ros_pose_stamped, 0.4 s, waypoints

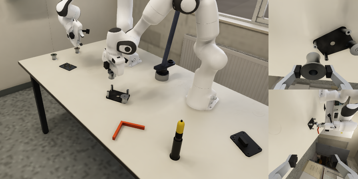R 374 -463 233, -1 91 -41, 3 41 91, 68. L 398 -76 143, -1 -13 -99, 11 99 -13, 50. Camera 1165 944 818, -58 -62 -53, -74 67 4
right_pose: {position: {x: 0.3736, y: -0.4626, z: 0.2327}, orientation: {x: -0.009, y: -0.840, z: -0.543, w: 0.013}}
right_gripper: {position: 0.0685}
left_pose: {position: {x: 0.3985, y: -0.0763, z: 0.1434}, orientation: {x: -0.055, y: -0.996, z: 0.066, w: 0.000}}
left_gripper: {position: 0.0496}

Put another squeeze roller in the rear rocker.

right_pose: {position: {x: 0.3141, y: -0.5871, z: 0.1960}, orientation: {x: -0.021, y: -0.941, z: -0.337, w: 0.017}}
left_pose: {position: {x: 0.3932, y: -0.0813, z: 0.1081}, orientation: {x: -0.062, y: -0.998, z: 0.006, w: 0.001}}
left_gripper: {position: 0.0395}
